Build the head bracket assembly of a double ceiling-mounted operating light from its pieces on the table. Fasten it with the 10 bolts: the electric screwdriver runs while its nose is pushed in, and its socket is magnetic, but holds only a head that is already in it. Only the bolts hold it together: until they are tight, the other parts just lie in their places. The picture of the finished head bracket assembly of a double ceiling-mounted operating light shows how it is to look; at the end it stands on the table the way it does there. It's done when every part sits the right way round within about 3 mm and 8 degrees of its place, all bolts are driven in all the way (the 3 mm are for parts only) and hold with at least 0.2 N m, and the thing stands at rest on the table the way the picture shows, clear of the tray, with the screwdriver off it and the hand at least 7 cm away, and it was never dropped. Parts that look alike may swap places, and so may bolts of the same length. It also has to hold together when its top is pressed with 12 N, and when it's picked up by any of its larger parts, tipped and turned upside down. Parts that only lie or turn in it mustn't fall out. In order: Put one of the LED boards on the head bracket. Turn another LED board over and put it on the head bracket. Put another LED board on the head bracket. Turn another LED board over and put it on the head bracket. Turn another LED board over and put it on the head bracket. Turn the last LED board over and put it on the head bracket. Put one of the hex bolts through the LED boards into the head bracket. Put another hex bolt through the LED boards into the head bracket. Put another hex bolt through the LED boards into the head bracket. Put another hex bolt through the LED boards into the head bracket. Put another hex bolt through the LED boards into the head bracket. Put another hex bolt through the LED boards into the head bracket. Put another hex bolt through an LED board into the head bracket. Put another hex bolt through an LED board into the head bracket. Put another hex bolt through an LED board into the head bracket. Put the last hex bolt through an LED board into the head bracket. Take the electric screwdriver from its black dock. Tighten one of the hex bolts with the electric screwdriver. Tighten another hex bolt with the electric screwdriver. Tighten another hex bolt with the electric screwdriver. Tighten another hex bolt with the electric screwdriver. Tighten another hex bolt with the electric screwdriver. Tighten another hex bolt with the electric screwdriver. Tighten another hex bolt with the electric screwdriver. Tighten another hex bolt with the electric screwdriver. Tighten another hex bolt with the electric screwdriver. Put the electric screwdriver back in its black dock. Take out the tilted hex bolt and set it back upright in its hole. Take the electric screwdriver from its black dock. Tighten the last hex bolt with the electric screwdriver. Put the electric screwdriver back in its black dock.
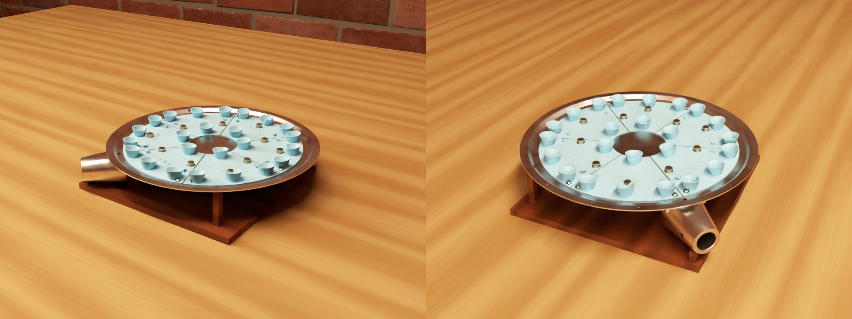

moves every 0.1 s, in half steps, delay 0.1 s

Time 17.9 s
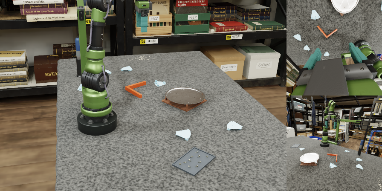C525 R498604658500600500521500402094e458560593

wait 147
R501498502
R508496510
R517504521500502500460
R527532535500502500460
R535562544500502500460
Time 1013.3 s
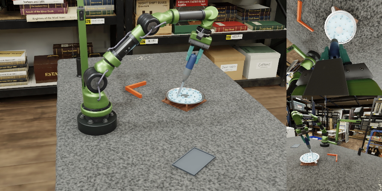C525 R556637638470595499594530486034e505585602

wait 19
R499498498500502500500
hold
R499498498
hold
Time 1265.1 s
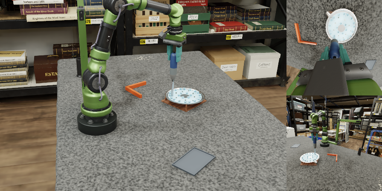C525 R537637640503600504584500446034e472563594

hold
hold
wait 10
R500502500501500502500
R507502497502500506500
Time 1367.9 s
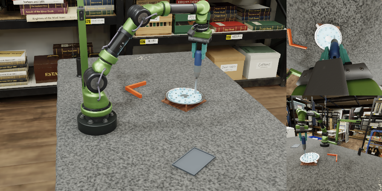C525 R565633639502600506590500456034e495575598

R495504487
R493506483
R494506485
R496504491
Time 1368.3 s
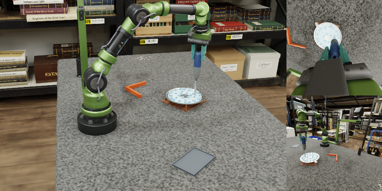C525 R564634637502600506590500456034e494574597

R499500496
hold
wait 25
R499498498501500497500
hold
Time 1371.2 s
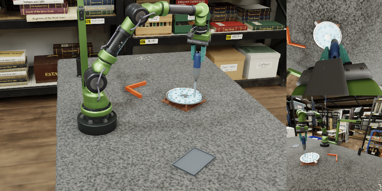C525 R563634636502600506590500456034e493574596

hold
hold
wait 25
R498496501
hold
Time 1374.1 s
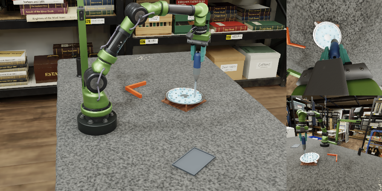C525 R563634636503600506590500456034e493573596

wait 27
R498498501
R496500501
hold
hold
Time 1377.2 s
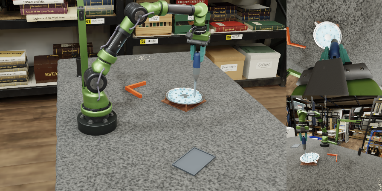C525 R563634636503600506590500456034e492573596

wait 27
R501496497
R502496495502500499500
hold
R501498497
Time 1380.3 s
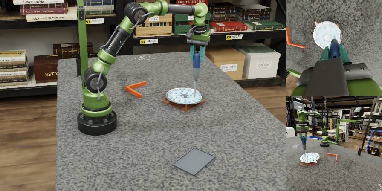C525 R563634635504600507590500456034e492572595

hold
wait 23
R499498503
R498498505498500501500
R498500505
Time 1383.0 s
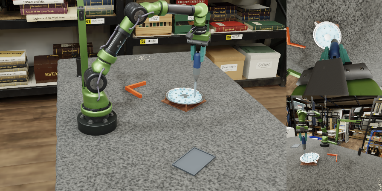C525 R563634635504600507590500456034e492572595

hold
hold
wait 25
R500496500
hold
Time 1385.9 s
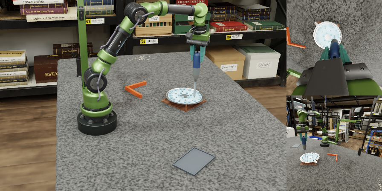C525 R563634636503600506590500456034e492573596

hold
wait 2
Re494498507
hold
R500498500499500498500
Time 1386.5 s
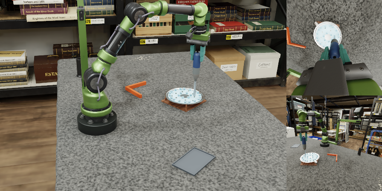C525 R563634636503600506590500456034e492573596

hold
hold
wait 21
R502498499498500501500
R503498501
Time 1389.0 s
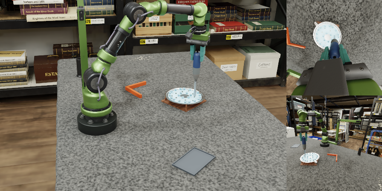C525 R563634636504600506590499456034e491572597

hold
hold
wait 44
R498498501
R496498501
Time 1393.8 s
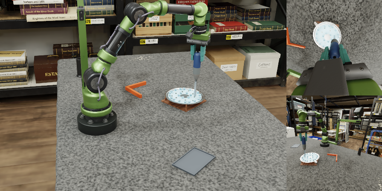C525 R563634636504600505590499456034e492573597

hold
hold
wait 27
R500502500
R500504500
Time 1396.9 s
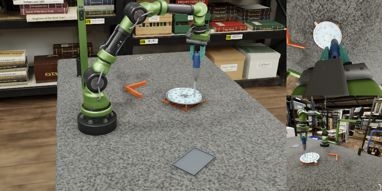C525 R563634636504600505590499456034e492573597

R500504500
hold
hold
hold
